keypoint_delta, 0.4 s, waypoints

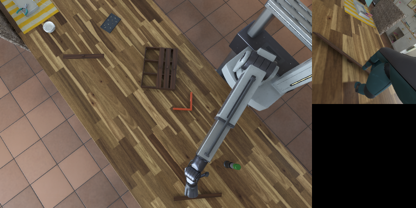R 199 1351 -247, 0 100 1, 7 1 -100, 19, tips 15 21 122, 15 74 123, 6 36 87, -9 31 79, -18 32 70. Base. Camera 1434, -2 98 21, 100 2 0

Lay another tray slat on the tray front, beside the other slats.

R522520437499501503501500494t500500500i500501500m500501500r500500500l500500500 B500500500
